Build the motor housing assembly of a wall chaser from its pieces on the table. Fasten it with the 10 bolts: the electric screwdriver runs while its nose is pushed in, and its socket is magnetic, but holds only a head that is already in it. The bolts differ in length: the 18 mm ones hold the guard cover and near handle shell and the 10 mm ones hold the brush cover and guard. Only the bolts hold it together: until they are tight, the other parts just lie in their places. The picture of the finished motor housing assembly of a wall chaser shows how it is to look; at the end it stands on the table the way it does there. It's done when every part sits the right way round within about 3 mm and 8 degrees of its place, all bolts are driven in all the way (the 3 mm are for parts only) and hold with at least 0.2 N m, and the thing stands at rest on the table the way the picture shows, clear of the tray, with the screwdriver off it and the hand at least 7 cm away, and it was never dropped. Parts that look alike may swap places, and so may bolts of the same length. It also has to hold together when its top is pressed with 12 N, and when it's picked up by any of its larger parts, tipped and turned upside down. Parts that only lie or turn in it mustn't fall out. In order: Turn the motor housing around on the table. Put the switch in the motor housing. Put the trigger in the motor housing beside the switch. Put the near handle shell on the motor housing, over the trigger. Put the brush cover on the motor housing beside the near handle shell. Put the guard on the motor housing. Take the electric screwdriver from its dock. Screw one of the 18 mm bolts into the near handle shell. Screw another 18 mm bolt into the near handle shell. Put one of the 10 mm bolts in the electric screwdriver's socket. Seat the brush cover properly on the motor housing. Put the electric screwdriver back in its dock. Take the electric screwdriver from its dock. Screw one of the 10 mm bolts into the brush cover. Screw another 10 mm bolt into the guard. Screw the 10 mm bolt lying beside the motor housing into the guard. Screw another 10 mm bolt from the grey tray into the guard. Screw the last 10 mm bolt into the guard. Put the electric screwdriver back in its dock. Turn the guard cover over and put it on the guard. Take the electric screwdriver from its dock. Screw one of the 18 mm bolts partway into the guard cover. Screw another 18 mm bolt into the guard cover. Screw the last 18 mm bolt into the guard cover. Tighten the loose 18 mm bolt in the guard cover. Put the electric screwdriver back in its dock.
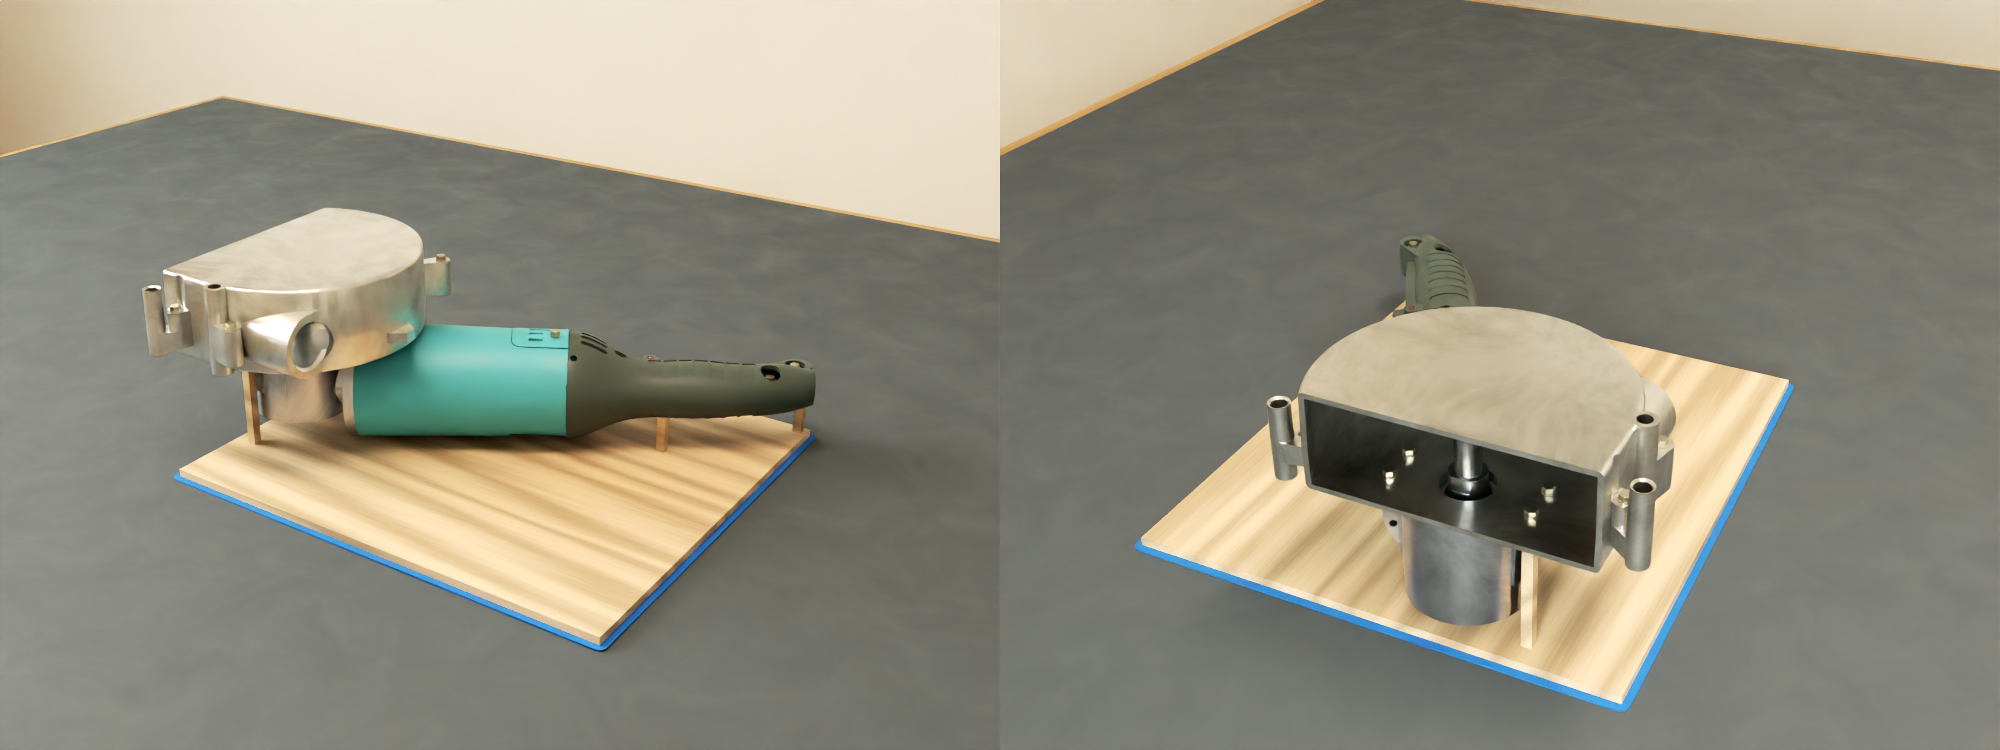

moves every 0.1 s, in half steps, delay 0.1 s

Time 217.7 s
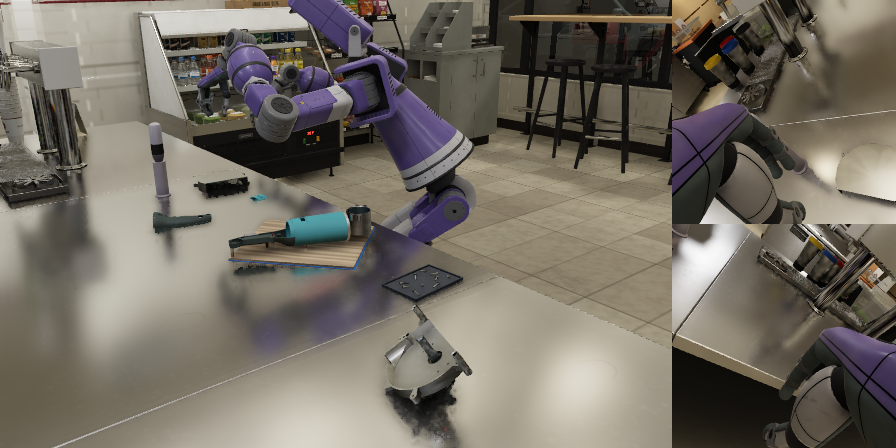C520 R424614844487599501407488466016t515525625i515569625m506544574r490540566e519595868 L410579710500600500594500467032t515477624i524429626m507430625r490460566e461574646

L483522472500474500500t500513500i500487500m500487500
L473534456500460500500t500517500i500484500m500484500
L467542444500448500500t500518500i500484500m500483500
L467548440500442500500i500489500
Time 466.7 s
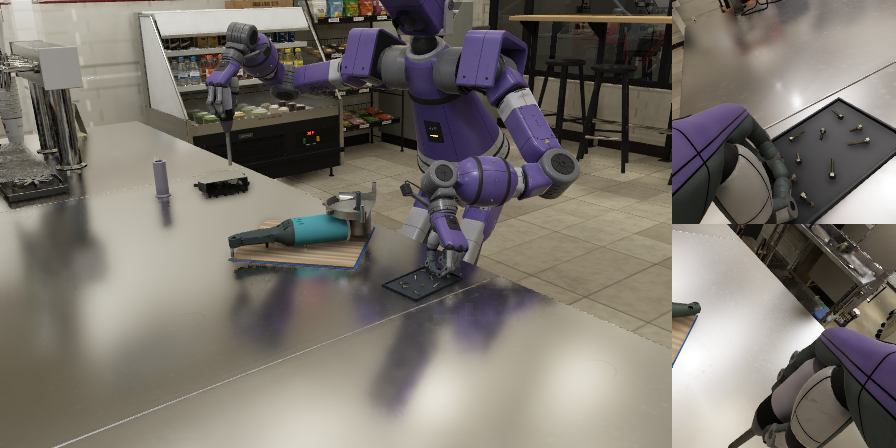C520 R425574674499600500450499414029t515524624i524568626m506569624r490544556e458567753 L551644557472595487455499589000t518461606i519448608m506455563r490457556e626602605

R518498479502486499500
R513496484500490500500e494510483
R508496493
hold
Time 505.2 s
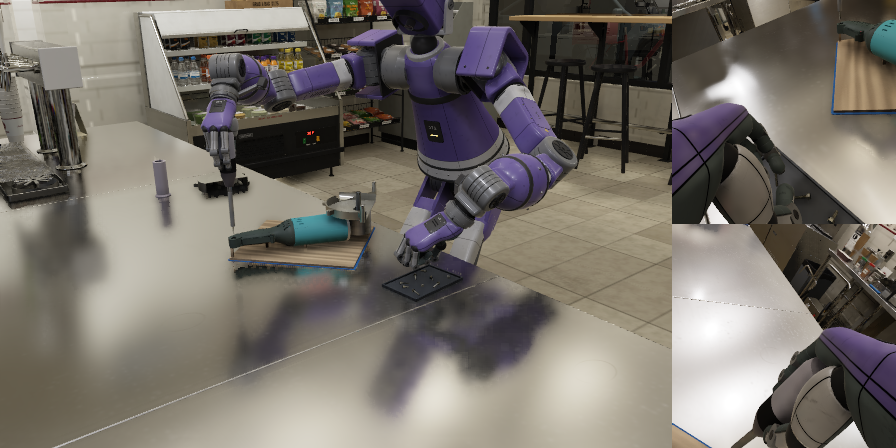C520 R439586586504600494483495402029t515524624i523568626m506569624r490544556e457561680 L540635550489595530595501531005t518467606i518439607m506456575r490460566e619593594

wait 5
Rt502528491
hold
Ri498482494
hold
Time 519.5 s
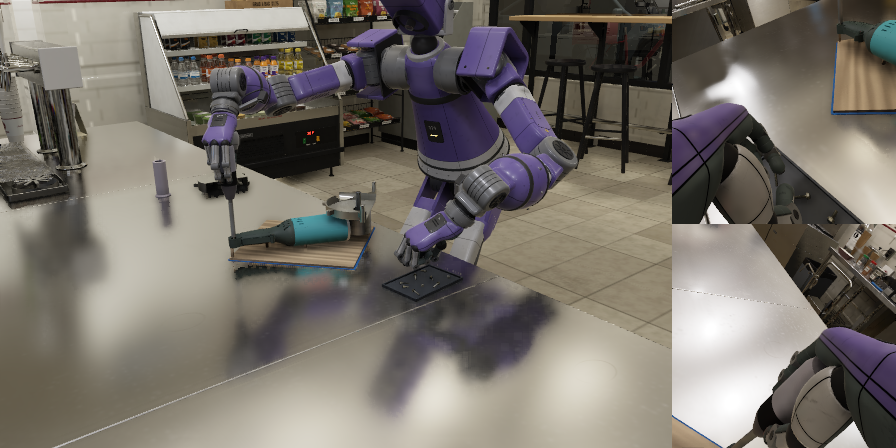C520 R438593586504600494483495402029t514524624i523567626m506569624r490544556e457565682 L540635550489595530595501531005t518467606i518439607m506456575r490460566e619593594

hold
R500514500
hold
hold
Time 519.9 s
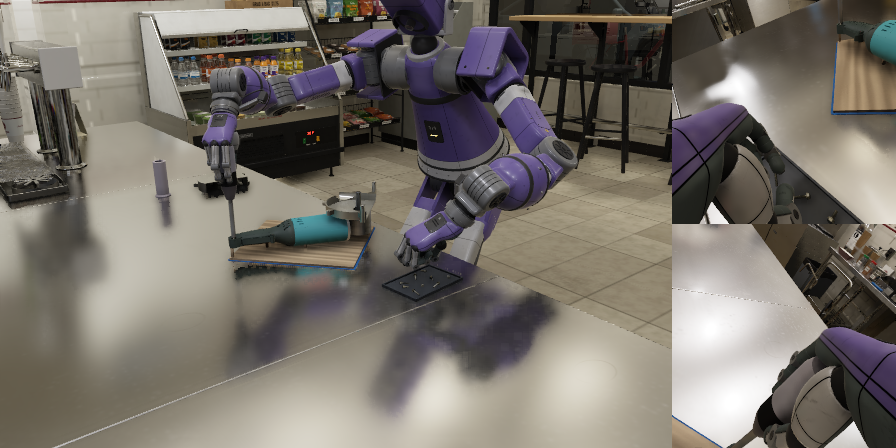C520 R438594586504600494483495402029t514524624i524567626m506569624r490544556e457565682 L540635550489595530595501531005t518467606i518439607m506456575r490460566e619593594

hold
hold
R498514501
hold
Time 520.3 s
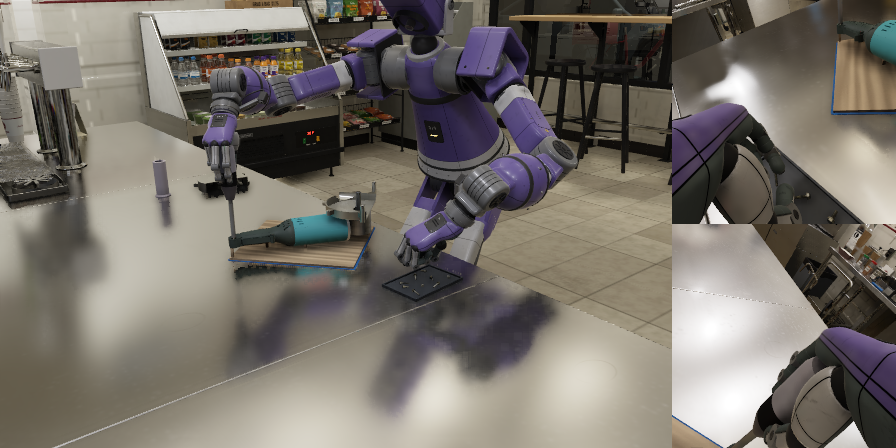C520 R438594586504600494483495402029t514524624i524567626m506569624r490544556e457565682 L540635550489595530595501531005t518467606i518439607m506456575r490460566e619593594

hold
R501514502
hold
R498514501
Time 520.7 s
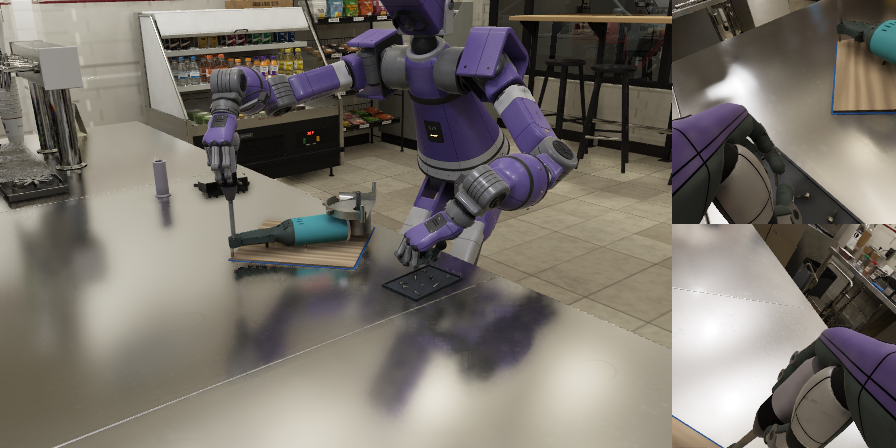C520 R438594586504600494483495402029t514524624i524567626m506569624r490544556e457565682 L540635550489595530595501531005t518467606i518439607m506456575r490460566e619593594

hold
R500514500
hold
hold
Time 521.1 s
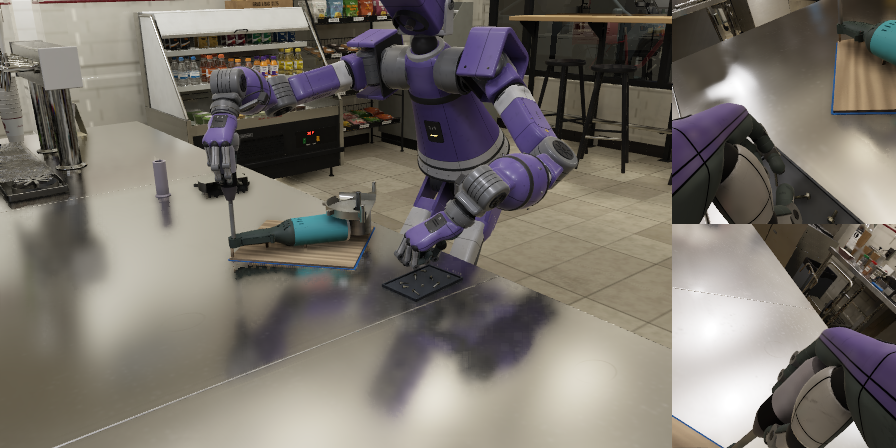C520 R438594586504600494483495402029t514524624i524567626m506569624r490544556e457565682 L540635550489595530595501531005t518467606i518439607m506456575r490460566e619593594

R498516501
hold
hold
R501514502502502499500
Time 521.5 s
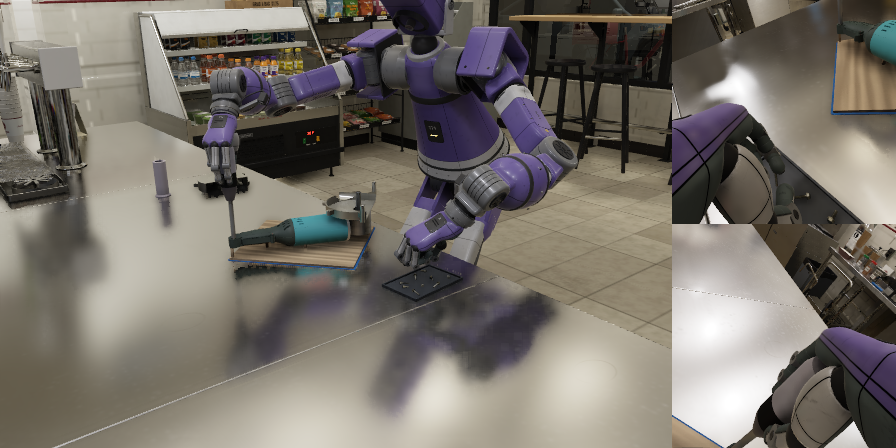C520 R438594586504600494483495402029t514524624i524567626m506569624r490544556e457565682 L540635550489595530595501531005t518467606i518439607m506456575r490460566e619593594

hold
R498514501
hold
R500514500
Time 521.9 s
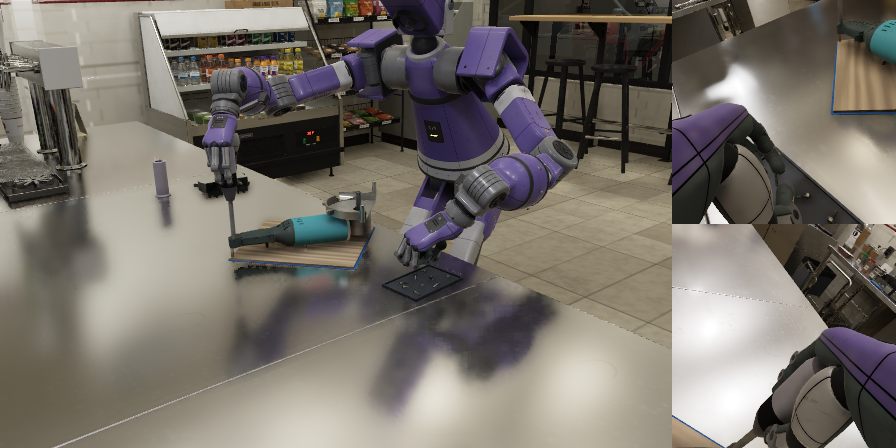C520 R438594586504600494482495402029t514524624i524567626m506569624r490544556e457565682 L540635550489595530595501531005t518467606i518439607m506456575r490460566e619593594

hold
hold
R499516503
Rt504528491
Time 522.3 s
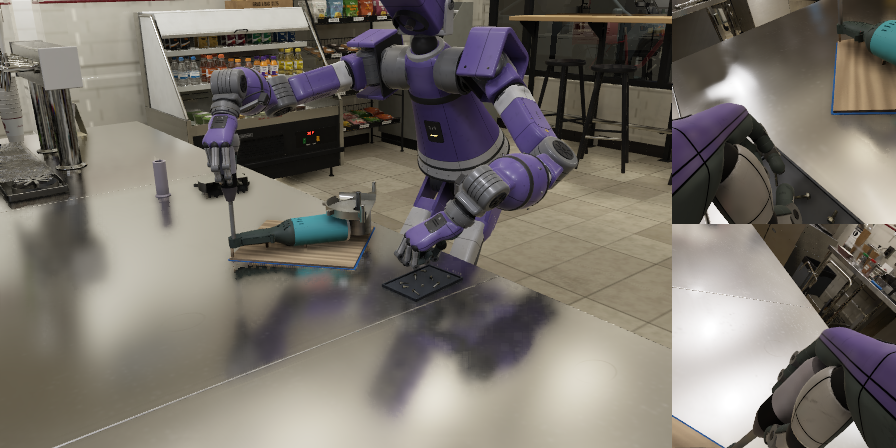C520 R438594586504600494482495402029t514524624i524567626m506569624r490544556e457565682 L540635550489595530595501531005t518467606i518439607m506456575r490460566e619593594

hold
R500514500
hold
hold
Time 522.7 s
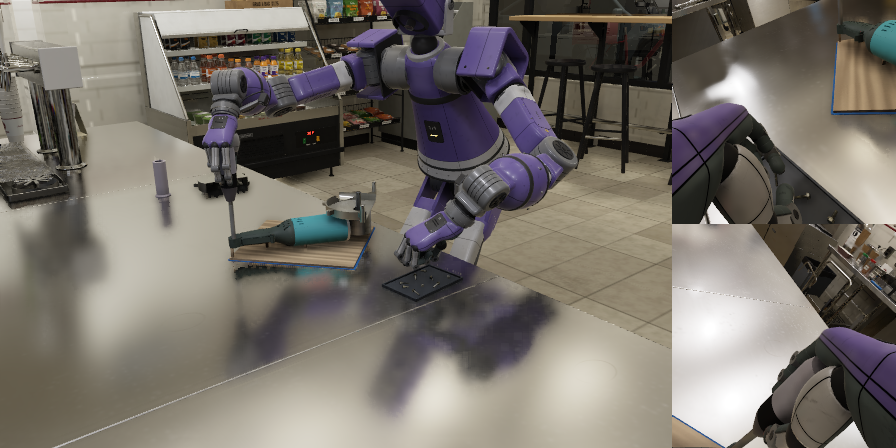C520 R438595586504600494482495402029t515524624i524567626m506569624r490544556e457565682 L540635550489595530595501531005t518467606i518439607m506456575r490460566e619593594

R498516501
hold
hold
hold
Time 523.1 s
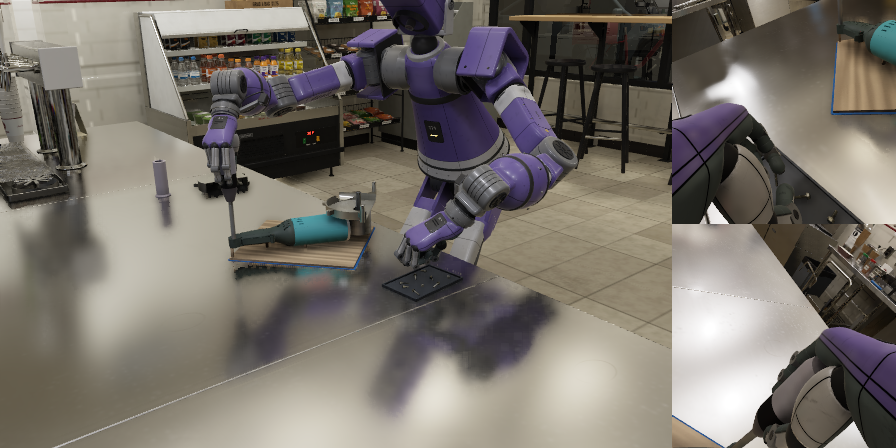C520 R438595586504600494482495402029t515524624i524567626m506569624r490544556e457565682 L540635550489595530595501531005t518467606i518439607m506456575r490460566e619593594

hold
hold
hold
hold
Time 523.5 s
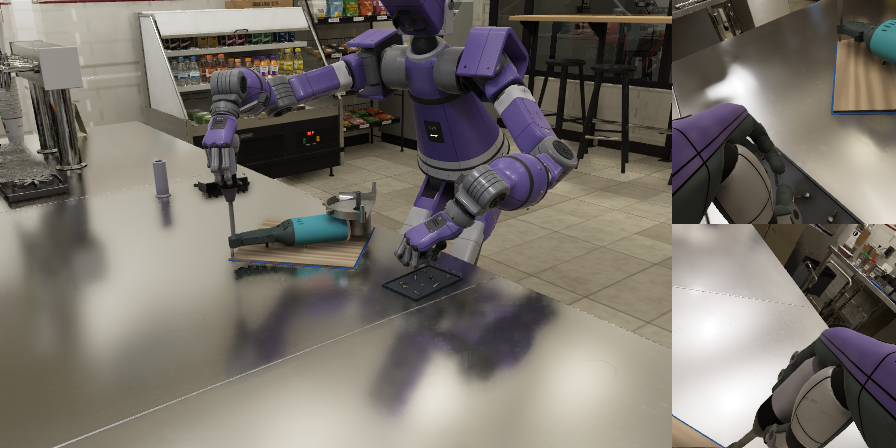C520 R438595586504600494482495402029t515524624i524567626m506569624r490544556e457565682 L540635550489595530595501531005t518467606i518439607m506456575r490460566e619593594

hold
R501516502
R497498499500500500500t511529491
R497498499t511529491r500499500
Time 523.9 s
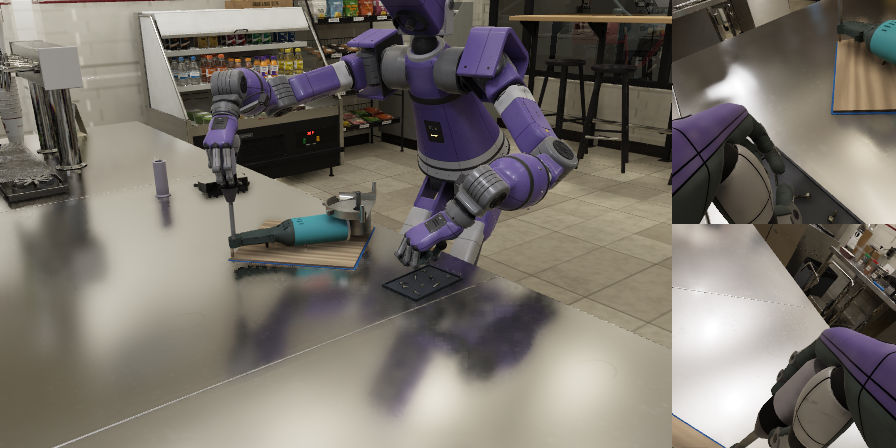C520 R439595586504600494483495402029t512523624i524566625m506569624r490544555e458565682 L540635550489595530595501531005t518467606i518439607m506456575r490460566e619593594

Rt507530491
hold
Rt503530491m500490496
hold
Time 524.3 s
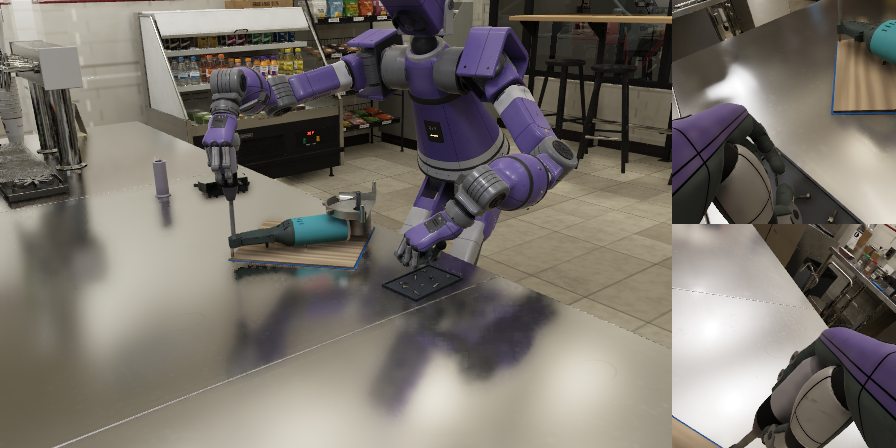C520 R439594585504600494483495402029t516523624i524567625m506568624r490543556e458565682 L540635550489595530595501531005t518467606i518439607m506456575r490460566e619593594

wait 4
Rt502530490
hold
hold
Rt503529491
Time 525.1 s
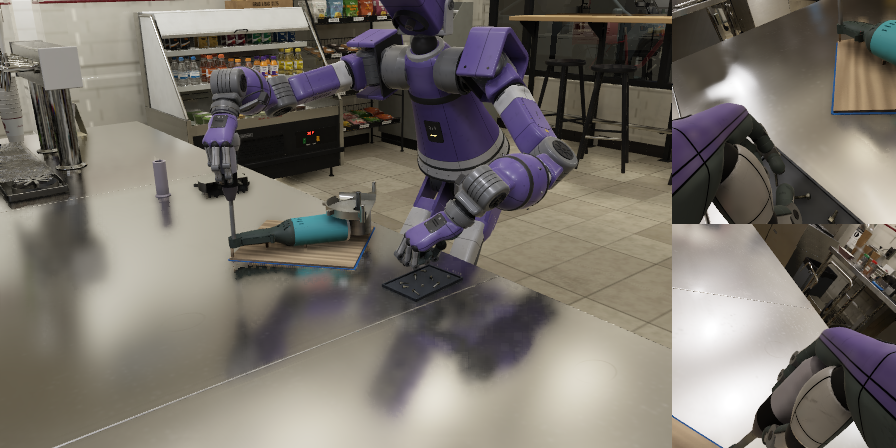C520 R439594585504600494483495402029t515523624i524567625m506568624r490543556e458565682 L540635550489595530595501531005t518467606i518439607m506456575r490460566e619593594

hold
hold
Rt503530491
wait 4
R500504500
R500496500
R500488500
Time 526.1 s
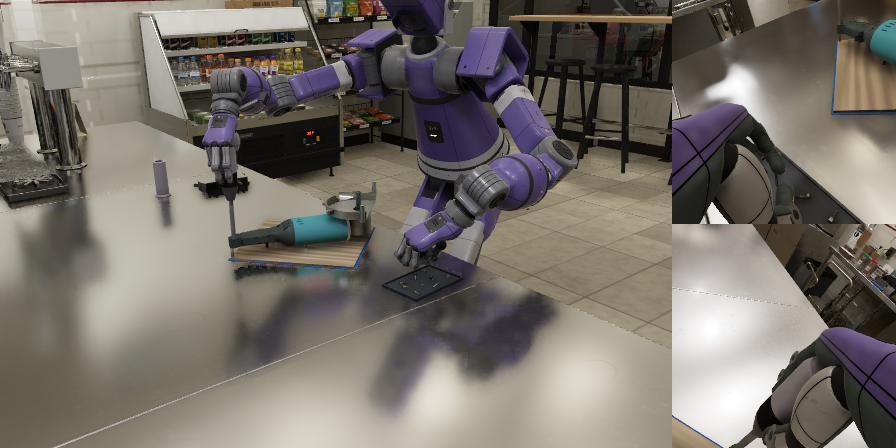C520 R439594585504600495483495402029t515523625i524567625m506568624r490543556e458565681 L540635550489595530595501531005t518467606i518439607m506456575r490460566e619593594

R502484499
R501480497
R502480499
R500486500
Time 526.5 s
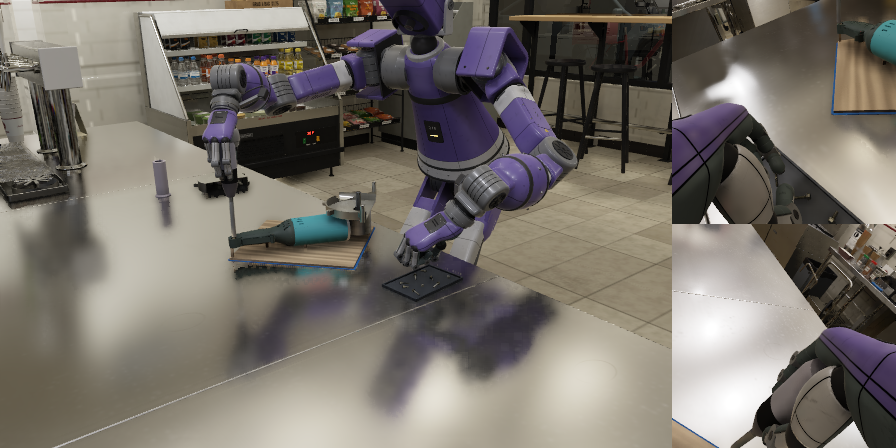C520 R439591585504600494483495402029t515523625i524567625m506568624r490543556e458563681 L540635550489595530595501531005t518467606i518439607m506456575r490460566e619593594

R497484499t502530490
R499482498
R500482500
R501482502t503530490
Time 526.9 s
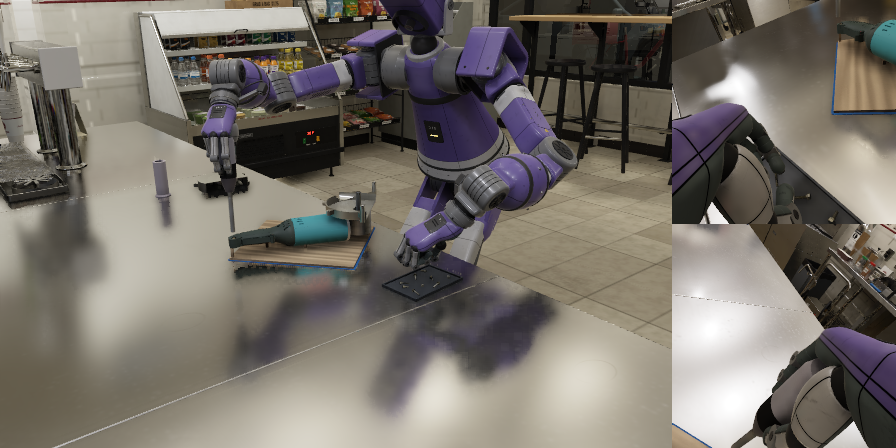C520 R439588585504600494483495402029t514523625i524567625m506568624r490543556e458562680 L540635550489595530595501531005t518467606i518439607m506456575r490460566e619593594

hold
hold
hold
hold
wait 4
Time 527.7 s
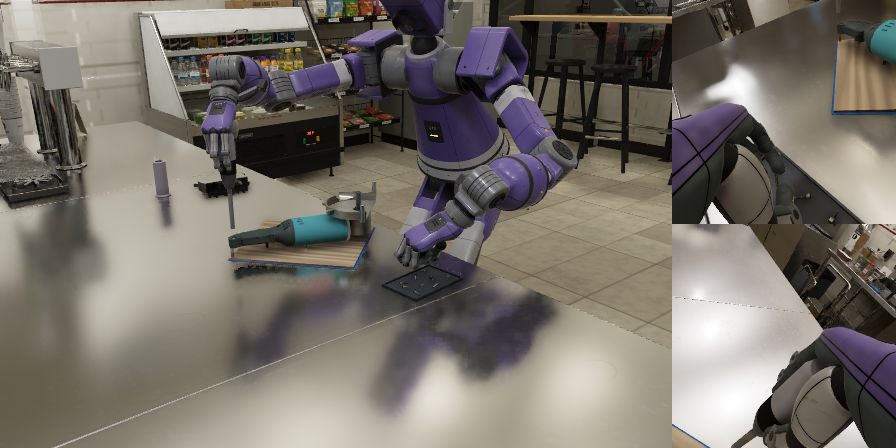C520 R439587585504600494483495402029t514523625i524567625m506568624r490543556e457561680 L540635550489595530595501531005t518467606i518439607m506456575r490460566e619593594

hold
hold
hold
hold
hold
hold
hold
hold
hold
hold
hold
hold
hold
hold
Rt504530490
hold
hold
Rt503530490
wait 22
Rt502530490
hold
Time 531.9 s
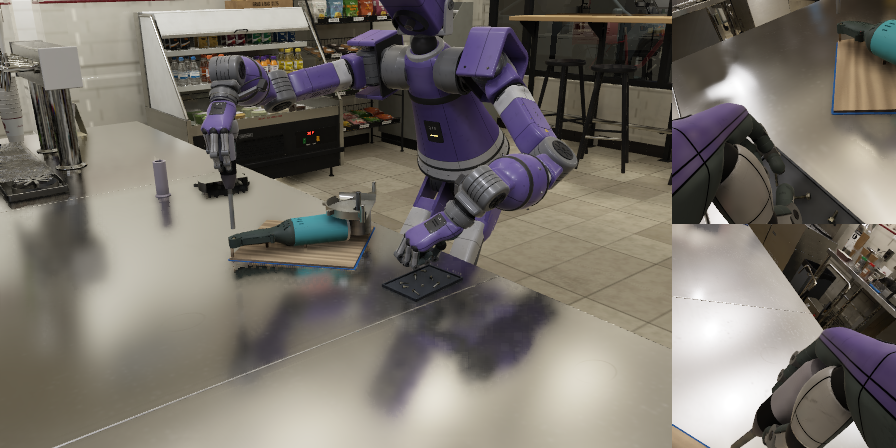C520 R439587585504600494483495402029t515523625i524567625m506568624r490543556e457561680 L540635550489595530595501531005t518467606i518439607m506456575r490460566e619593594

hold
Ri498483495
hold
Rt504530490
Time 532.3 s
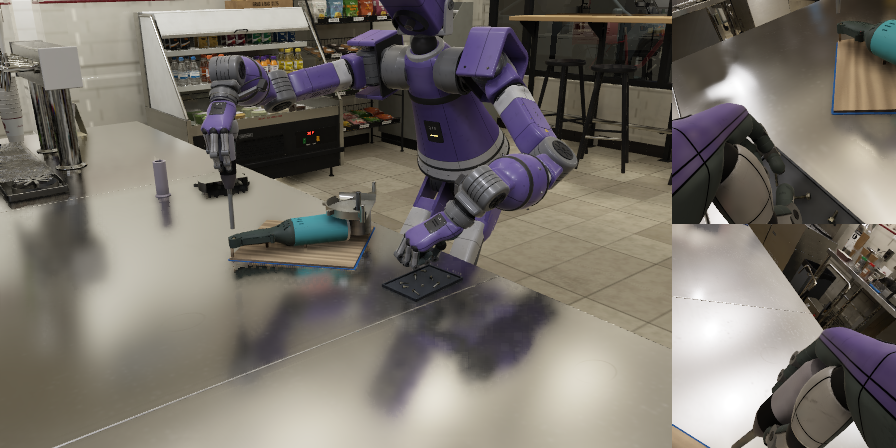C520 R439587585504600494483495402029t514523625i524567626m506568624r490543556e457561680 L540635550489595530595501531005t518467606i518439607m506456575r490460566e619593594

Ri497483494
hold
hold
hold
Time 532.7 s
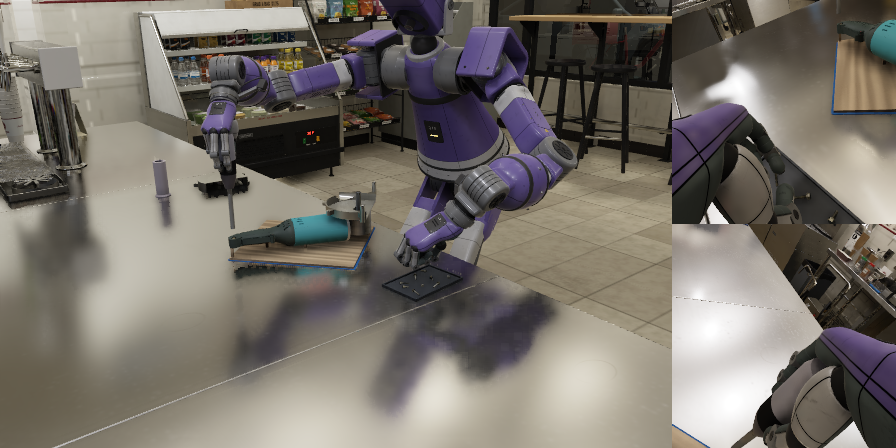C520 R439587585504600494483495402029t514523625i524567626m506568624r490543556e457561680 L540635550489595530595501531005t518467606i518439607m506456575r490460566e619593594

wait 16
Rt504530490
hold
hold
hold
hold
hold
Rm501490497
hold
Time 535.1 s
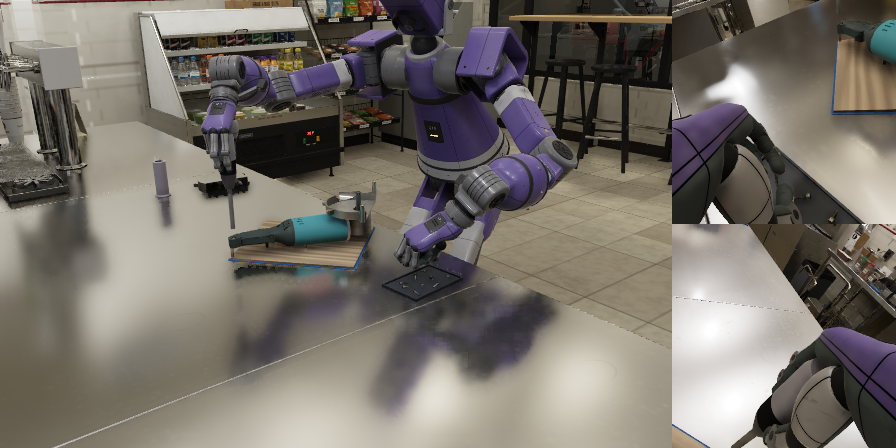C520 R439587585504600494483495402029t514523625i524567626m506568624r490543556e457561680 L540635550489595530595501531005t518467606i518439607m506456575r490460566e619593594

hold
Rt504530490 L501502502
L498518507
L496536512
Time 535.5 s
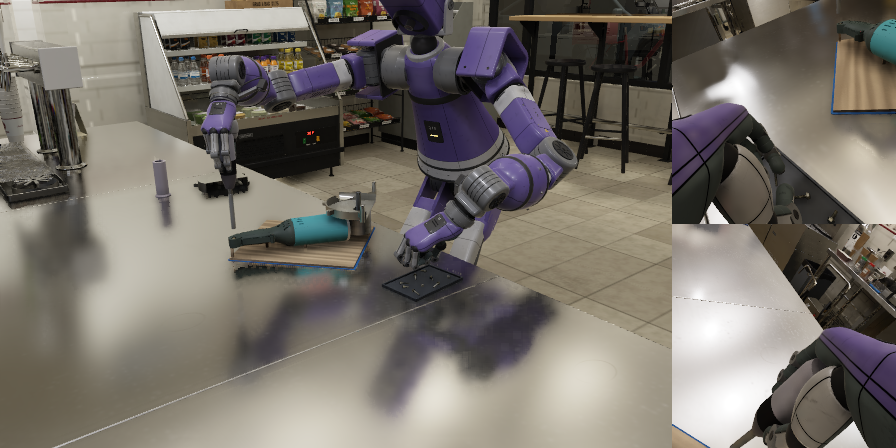C520 R439587585504600494483495402030t515523625i524567626m507569625r490543556e457561680 L540636551489595530595501531005t518467606i518439607m506456575r490460566e619594595

L498540511
Rt505530490m499489496 L502530506
L501520502
L500510500
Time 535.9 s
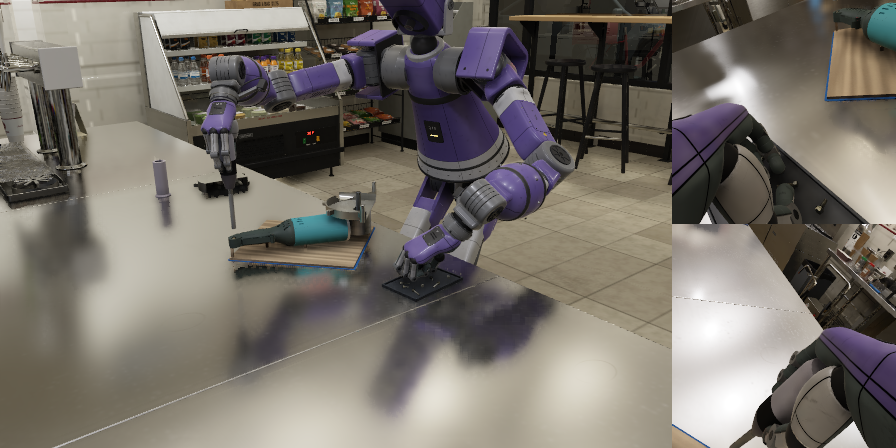C520 R439587585504600494483495402029t516523625i524567626m506568625r490543556e457561680 L539643552489595530595501531005t518467606i518439607m506456575r490460566e618597597

Rt503530490 L500504500
L500502500
hold
hold
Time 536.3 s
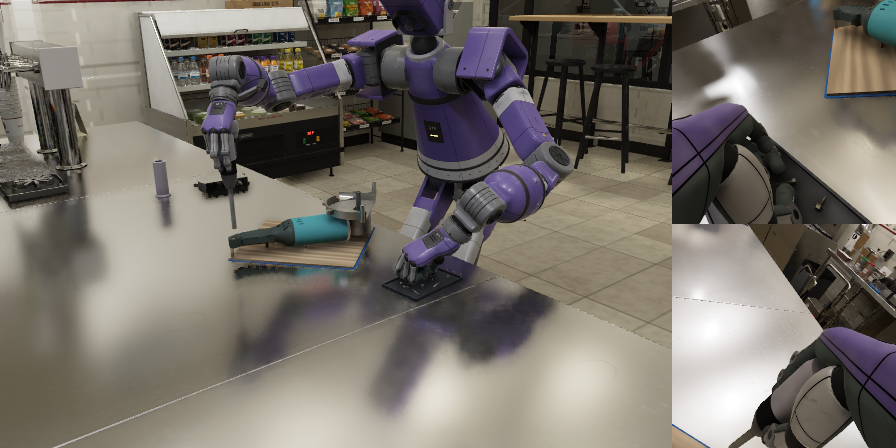C520 R439587585504600494483495402029t516523625i524567626m506568625r490543556e457561680 L539644552489595530595501531005t518467606i518439607m506456575r490460566e618597597

hold
hold
Rt502530490
hold
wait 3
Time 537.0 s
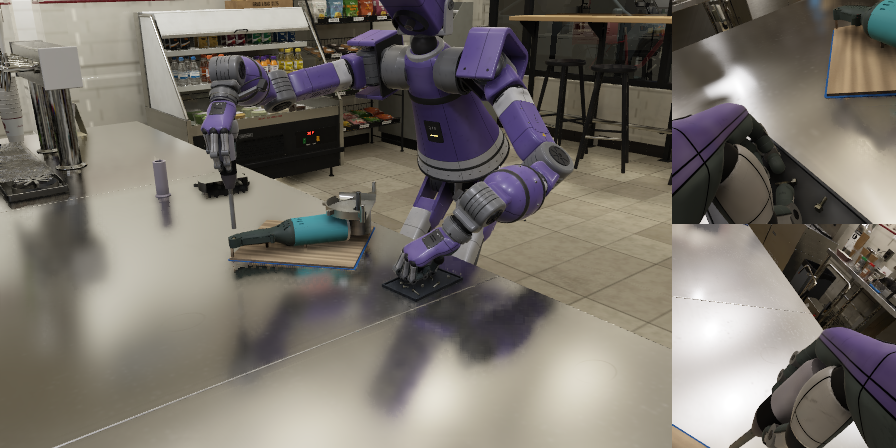C520 R439587585504600494483495402029t515523625i524567626m506568625r490543556e457561680 L539644552489595530595501531005t518467606i518439607m506456575r490460566e618597597

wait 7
L501502502
Rt502530490 L501504502
hold
L500502500
L501504502
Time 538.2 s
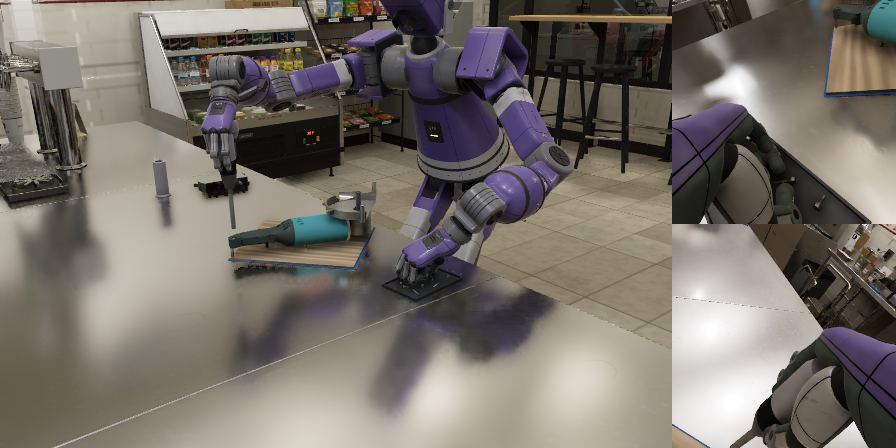C520 R439587585504600494483495402029t515523625i524567626m506568625r490543556e457561680 L539644552489595530595501531005t518467606i518439607m506456575r490460566e618597597

hold
hold
Lt499500501
hold
Lt499500502
Le493508505
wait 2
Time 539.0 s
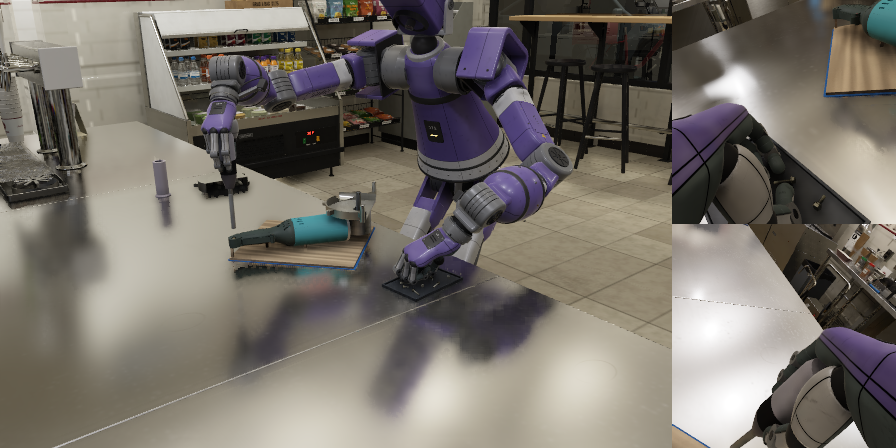C520 R439587585504600494483495402029t515523625i524567626m506568625r490543556e457561680 L539644553489595530595501531004t518467606i518439607m506456575r490460566e618597597

L500504500t500496500i500504500
hold
L498502501i501505500
Li500505500
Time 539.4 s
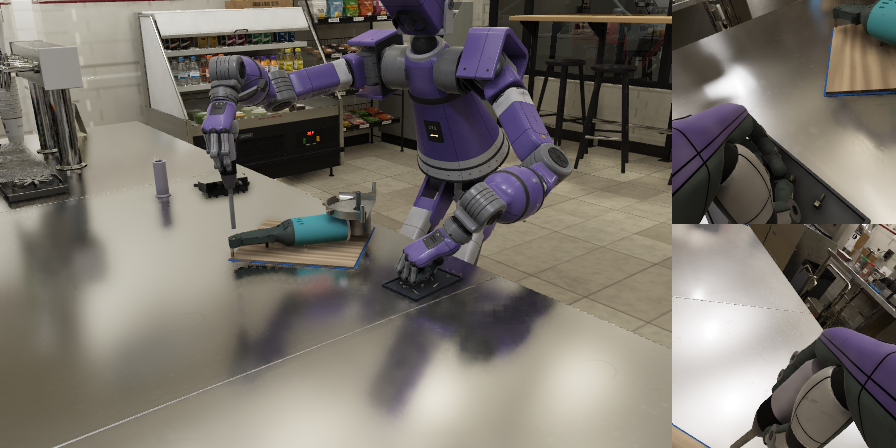C520 R439587585504600494483495402029t515523625i524567626m506568625r490543556e458561680 L540644552490595530595501531000t518463606i518442608m506456575r490460566e617598597

Li500505500
Lt500499500i501505500
Lt500498500
Lt499497500i500502500
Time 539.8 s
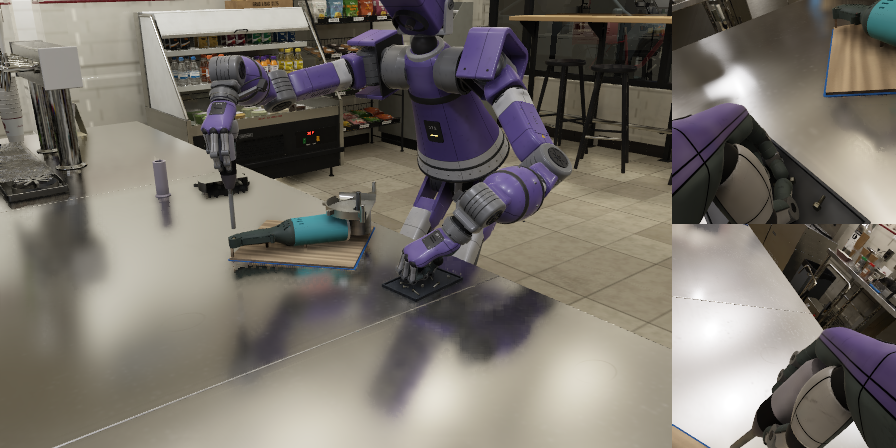C520 R439587585504600494483495402029t515523625i524567626m506568625r490543556e457561680 L539644553489595530595501531000t518462606i519448608m507456575r490460566e617598598

Lt500501500
Rt503530490 Lt500497498i500504497m500500498r500500499
Lm500500497r500500497
Li501504498m500500497
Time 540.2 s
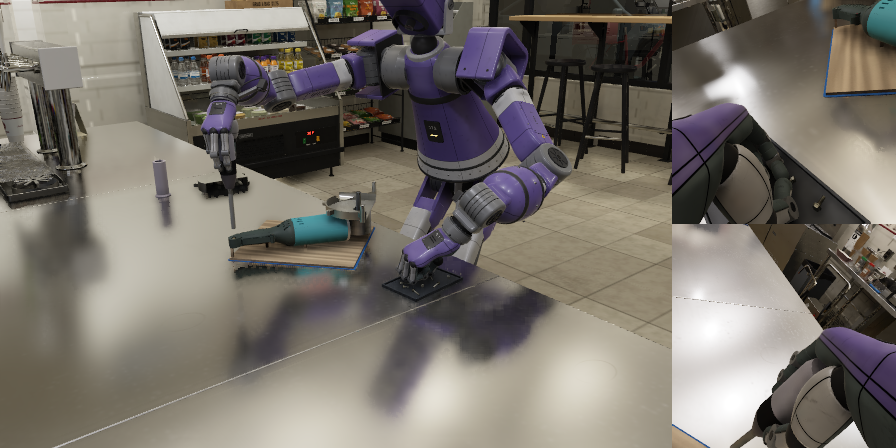C520 R439587585504600494483495402029t515523625i524567626m506568625r490543556e457561680 L539644553489595530595501531000t518462606i519449608m507456573r490459565e617598598

Lm500500497r500500497
Lt500496498i501505497
Lt501495498m500500498r500499498
Lt501494497i501506496m500500498r500499498
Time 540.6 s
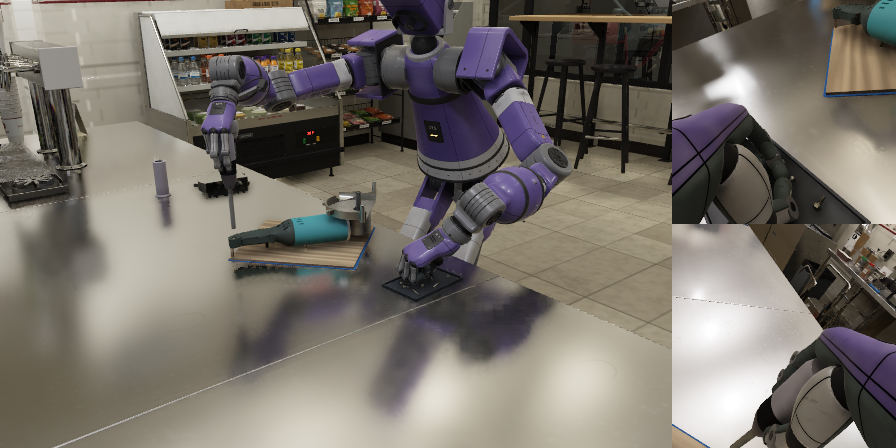C520 R439587585504600494483495402029t515523625i524567626m506568625r490543556e457561680 L539644553489595530595501531000t518462606i519449608m507456570r490459562e617598598

Lm500500498e492512507
Lt501493497i502507496m500500498r500500499
Lt501492496i502508495m500500498r500500499
Lr500500498
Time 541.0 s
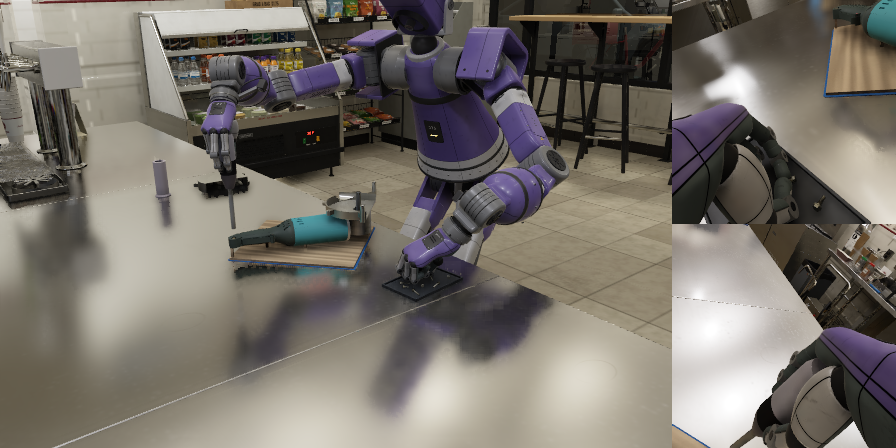C520 R439587585504600494483495402029t515523625i524567626m506568625r490543556e457561680 L539644553489595530595501531000t518462606i523449608m507456568r490459560e616599598

Lt501491495i499509494m500500498r500499498
Lt502490495
Li502510493
Lt502489494i502511493m500500499r500500499
Lm500499498
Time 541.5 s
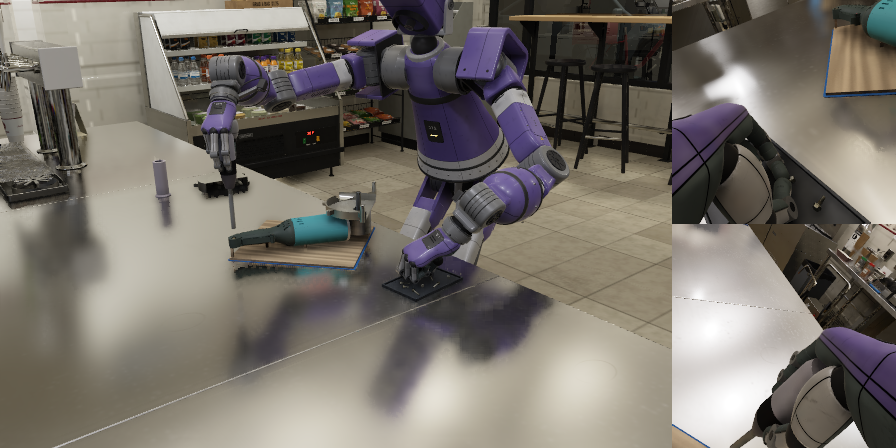C520 R439587585504600494483495402029t515523625i524567626m506568625r490543556e457561680 L539644553489595530595501531000t518461606i519449608m507456565r490458558e616599598

Lt502488493i502512492r500499499
Lr500499499
hold
Lm500500499
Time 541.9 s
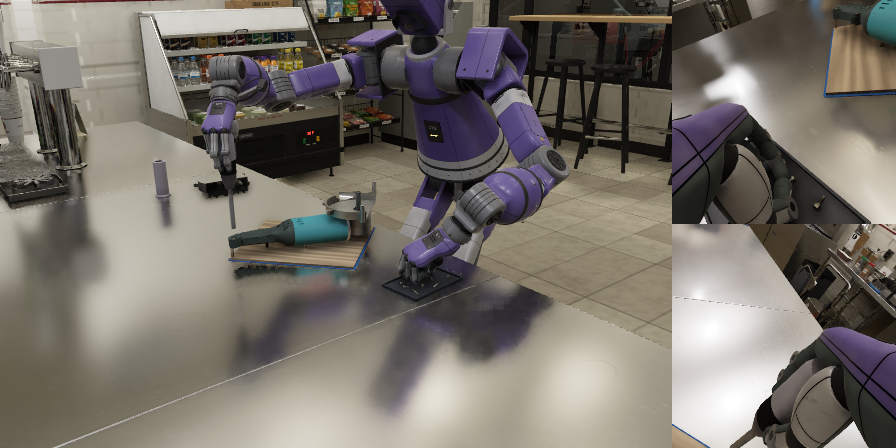C520 R439587585504600494483495402029t515523625i524567626m506568625r490543556e457561680 L539644553489595530595501531000t518461606i520449608m507455563r490457557e616599598

Lr500500499
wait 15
Ri497483495
hold
hold
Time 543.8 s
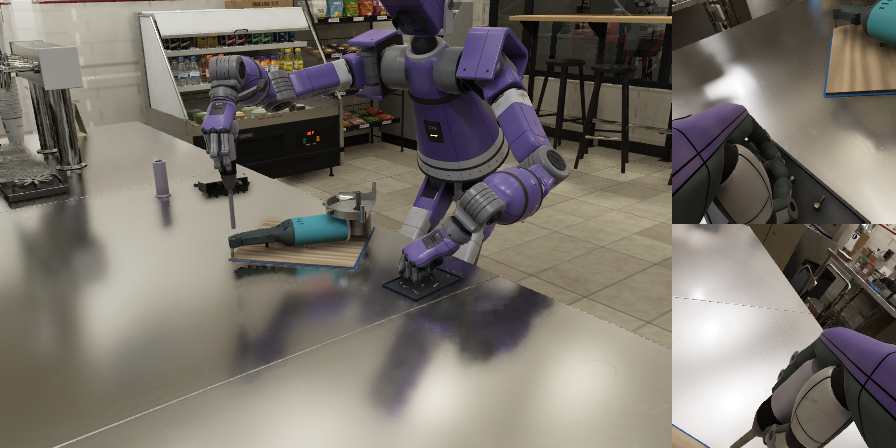C520 R439587585504600494483495402029t515524624i523567626m506568625r490543556e457561680 L539644553489595530595501531000t518461606i519449608m507455563r490457556e616599598

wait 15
R502496499
R516492498496502495500 L500496500
R539488496490504491500 L501488497
R566492495485508482500 L499476498
